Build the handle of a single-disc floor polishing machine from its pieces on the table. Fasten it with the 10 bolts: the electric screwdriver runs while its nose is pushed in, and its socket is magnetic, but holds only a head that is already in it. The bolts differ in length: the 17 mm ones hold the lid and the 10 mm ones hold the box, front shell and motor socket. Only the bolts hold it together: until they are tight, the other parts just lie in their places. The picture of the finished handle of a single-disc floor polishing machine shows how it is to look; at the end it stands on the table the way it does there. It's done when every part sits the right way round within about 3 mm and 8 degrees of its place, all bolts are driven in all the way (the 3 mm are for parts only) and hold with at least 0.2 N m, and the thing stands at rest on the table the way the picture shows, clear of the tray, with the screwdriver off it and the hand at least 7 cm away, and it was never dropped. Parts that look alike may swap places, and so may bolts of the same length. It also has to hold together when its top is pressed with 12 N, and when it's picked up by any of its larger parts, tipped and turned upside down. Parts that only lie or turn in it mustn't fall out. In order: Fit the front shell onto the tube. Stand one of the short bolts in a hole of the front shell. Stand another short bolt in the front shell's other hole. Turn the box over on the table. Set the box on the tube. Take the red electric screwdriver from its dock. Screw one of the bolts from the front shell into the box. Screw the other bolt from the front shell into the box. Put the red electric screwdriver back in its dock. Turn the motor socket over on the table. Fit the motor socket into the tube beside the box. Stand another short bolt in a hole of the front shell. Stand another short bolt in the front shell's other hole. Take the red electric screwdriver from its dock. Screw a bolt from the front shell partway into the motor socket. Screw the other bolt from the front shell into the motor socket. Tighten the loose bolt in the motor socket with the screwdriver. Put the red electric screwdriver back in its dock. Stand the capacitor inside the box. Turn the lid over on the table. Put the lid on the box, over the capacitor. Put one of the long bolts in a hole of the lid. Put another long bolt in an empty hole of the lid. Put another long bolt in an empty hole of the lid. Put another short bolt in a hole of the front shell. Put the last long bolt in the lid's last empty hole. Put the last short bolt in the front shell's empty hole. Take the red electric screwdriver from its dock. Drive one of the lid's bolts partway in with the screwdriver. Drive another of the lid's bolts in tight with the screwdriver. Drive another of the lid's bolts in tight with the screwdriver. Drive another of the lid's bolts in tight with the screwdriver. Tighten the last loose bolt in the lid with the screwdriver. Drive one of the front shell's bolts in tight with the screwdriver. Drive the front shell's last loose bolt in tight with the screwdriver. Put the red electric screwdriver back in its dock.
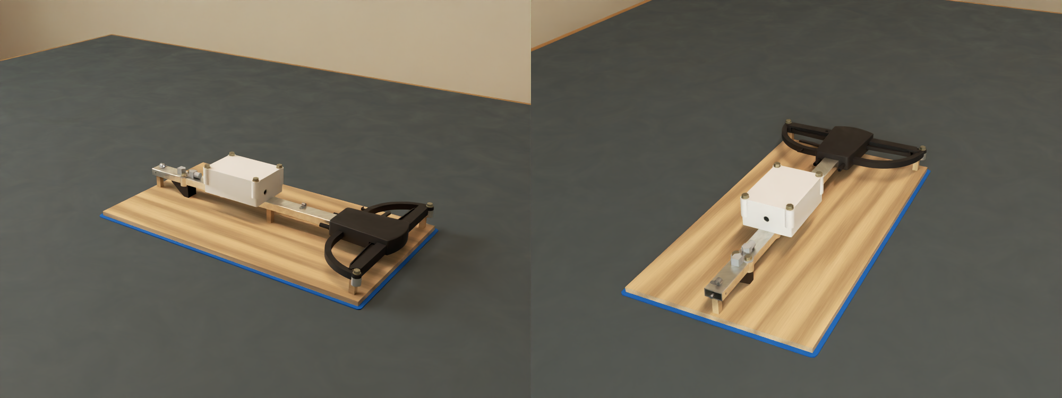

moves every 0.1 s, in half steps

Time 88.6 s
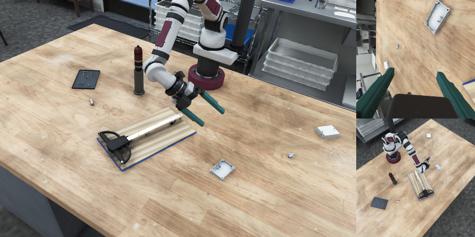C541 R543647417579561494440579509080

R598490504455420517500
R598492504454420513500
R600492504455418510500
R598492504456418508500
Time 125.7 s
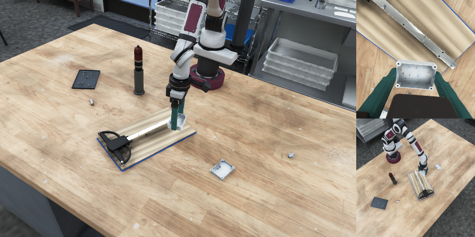C541 R511658423502600496539503592067

R402484517501590502500
R418498514503576501500
R440520511501554502500
R464532507501532502500
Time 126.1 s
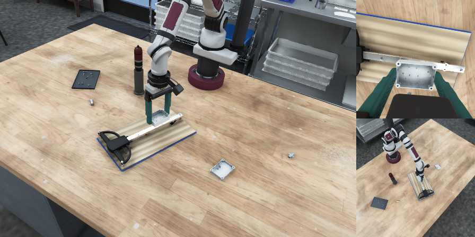C541 R496659425500600497577502564067

R482532504501516502500
R494522500
R499512498
hold
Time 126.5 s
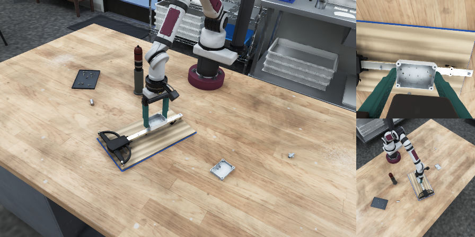C541 R495663425499600497580502560067

R500500500
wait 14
R500502500
R500504500
R500508500
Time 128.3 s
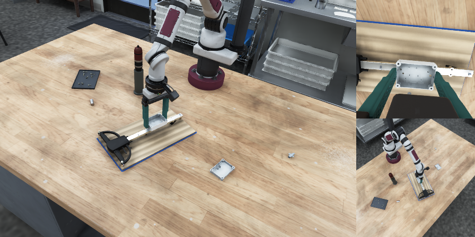C541 R495663425499600497580502561067

R498510501
R498510501
R498510501
R498508501
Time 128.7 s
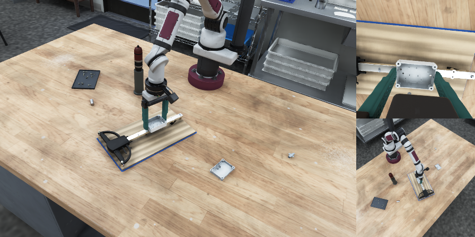C541 R495666425499600497580502561067

hold
R500504500
hold
R500504500
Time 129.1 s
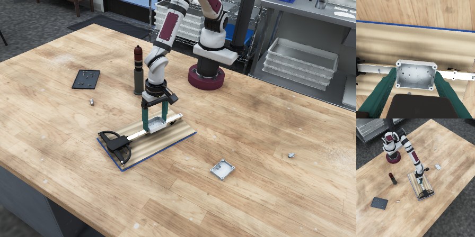C541 R495666425499600497580503561067

hold
hold
hold
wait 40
R500502500500500500514
